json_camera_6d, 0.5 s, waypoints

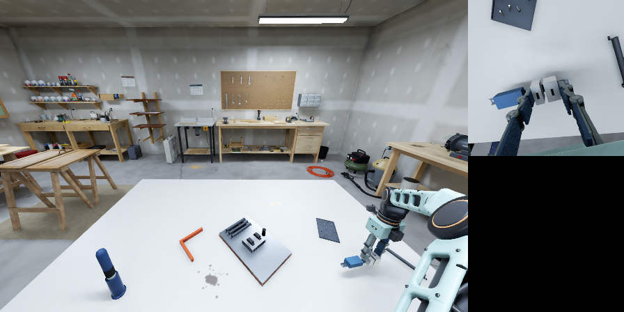R 572 405 647, 1 93 37, 98 -7 16, 50. Base. Camera 718, 0 -93 -37
{"arm": {"position": [0.572, 0.405, 0.647], "rotation": [-0.173, -0.366, 0.914, 0.985, -0.071, 0.158], "gripper": 0.050}, "base": [0.000, 0.000, 0.000]}

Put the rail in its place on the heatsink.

{"arm": {"position": [0.475, 0.391, 0.645], "rotation": [0.394, -0.336, 0.856, 0.919, 0.142, -0.368], "gripper": 0.040}, "base": [0.000, 0.000, 0.000]}
